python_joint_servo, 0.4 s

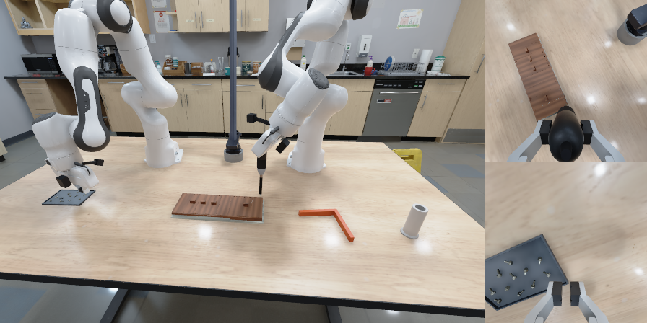R joints -11 12 -11 156 19 17 -20, 397 -520 52, -5 8 -100, 36 93 5, 9. L joints 41 -19 -17 159 39 46 -120, 359 147 215, -23 -49 -84, -91 42 0, 33. Camera 1050 144 532, -88 -8 -46, -9 100 -1
right.servo_j([-0.198, 0.214, -0.195, 2.730, 0.335, 0.289, -0.351])
right.gripper.move(0.009)
left.servo_j([0.710, -0.333, -0.290, 2.782, 0.688, 0.807, -2.089])
left.gripper.move(0.033)

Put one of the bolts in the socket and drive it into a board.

right.servo_j([-0.303, 0.268, -0.155, 2.760, 0.347, 0.123, -0.526])
right.gripper.move(0.010)
left.servo_j([0.709, -0.334, -0.289, 2.782, 0.685, 0.809, -2.087])
left.gripper.move(0.001)
